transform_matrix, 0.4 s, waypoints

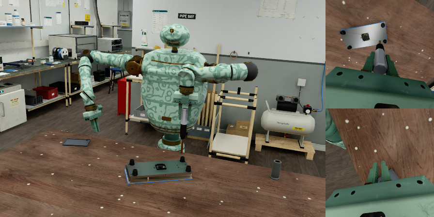R 284 -387 863, 4 29 -96, 99 -14 0, 10. L 430 167 1070, 0 0 -100, -14 99 0, 29. Base. Camera 1757 454 1515, -92 -27 -29, -30 95 5
right matrix: 0.129 0.991 0.044 0.284 0.948 -0.136 0.289 -0.387 0.292 0.004 -0.956 0.863; gripper: 0.010
left matrix: -0.989 -0.145 -0.001 0.430 -0.145 0.989 0.000 0.167 0.001 0.000 -1.000 1.070; gripper: 0.029
base: 0.000 0.000 0.000

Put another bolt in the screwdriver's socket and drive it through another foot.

right matrix: 0.137 0.991 -0.001 0.256 0.990 -0.137 0.017 -0.469 0.017 -0.003 -1.000 0.836
left matrix: -0.932 -0.362 -0.003 0.439 -0.362 0.932 -0.002 0.209 0.003 -0.001 -1.000 1.039; gripper: 0.019
